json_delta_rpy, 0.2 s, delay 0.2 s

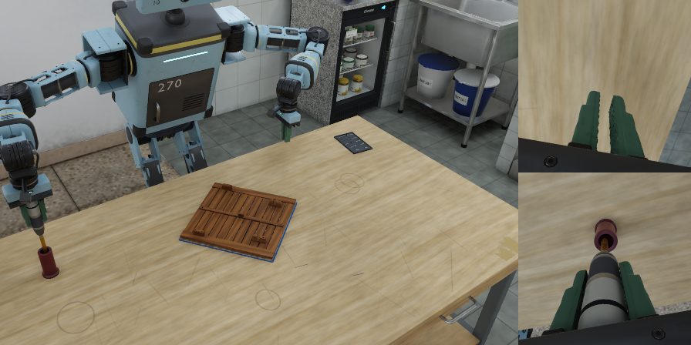R 450 -640 207, 1 0 -100, 1 -100 0, 31. L 366 292 128, 0 0 -100, -100 9 0, 12. Base. Camera 1692 -773 1143, -67 48 -57, 57 82 3

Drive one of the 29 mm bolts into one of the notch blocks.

{"right": {"position": {"x": 0.7, "y": 37.7, "z": 10.7}, "grip": 0.01}, "left": {"position": {"x": -24.5, "y": 10.1, "z": -13.2}, "rotation": {"roll": 0.0, "pitch": -0.1, "yaw": -1.2}}}
